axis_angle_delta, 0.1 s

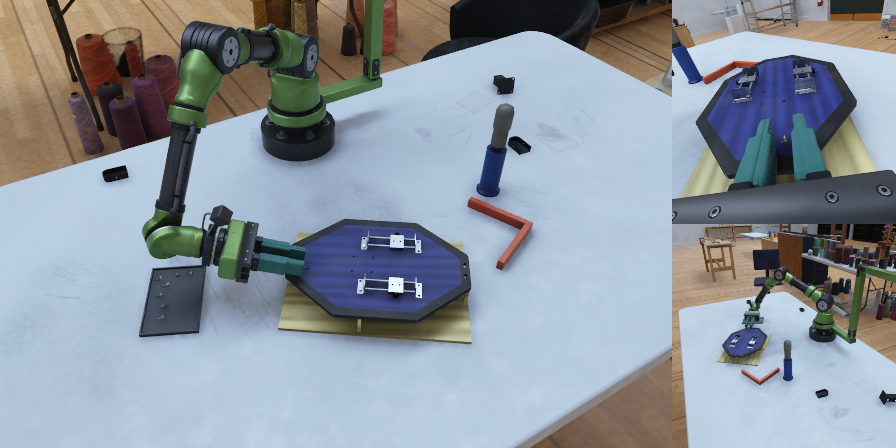R 407 -206 72, 51 83 -23, 85 -52 0, 20. Camera 1015 -469 768, -64 36 -68, 49 87 -1

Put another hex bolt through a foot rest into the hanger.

position: -0.1 0.3 -0.4
